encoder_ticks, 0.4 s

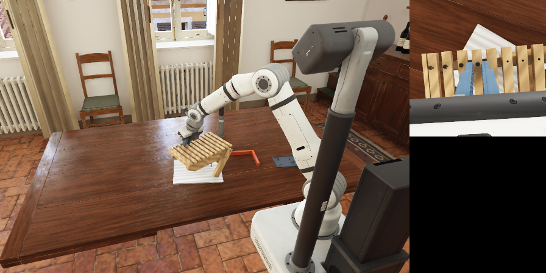R joints -35 32 98 -13 26 22, 602 356 181, 41 17 -90, 39 -92 0, 12. Torso joints 455. Base. Camera -505 575 874, 83 -23 -50, -27 -96 0
1649,2407,3159,1906,2338,2297,12,455,0,0,2048

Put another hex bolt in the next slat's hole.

1649,2405,3158,1907,2342,2295,12,455,0,0,2048
